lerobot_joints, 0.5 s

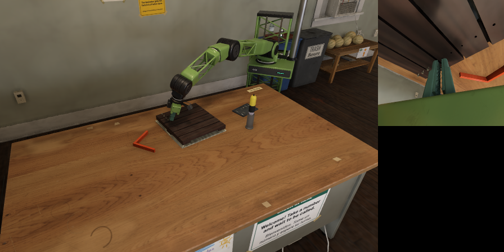R joints 15 72 32 -17 73 54, 1150 -362 59, 0 -29 -96, 90 42 -13, 6. Torso joints 569. Base. Camera 2289 223 876, -77 -32 -56, -38 93 -1
{"j1.pos": 15.0, "j2.pos": 72.2, "j3.pos": 31.7, "j4.pos": -16.9, "j5.pos": 72.5, "j6.pos": 53.7, "grip.pos": 6, "t1.pos": 569.4, "forward.pos": 0.0, "left.pos": 0.0, "turn_left.pos": 0.0}

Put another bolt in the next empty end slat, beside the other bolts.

{"j1.pos": 15.0, "j2.pos": 72.4, "j3.pos": 32.1, "j4.pos": -17.0, "j5.pos": 71.9, "j6.pos": 53.9, "grip.pos": 0, "t1.pos": 569.4, "forward.pos": -0.1, "left.pos": 0.0, "turn_left.pos": 0.0}
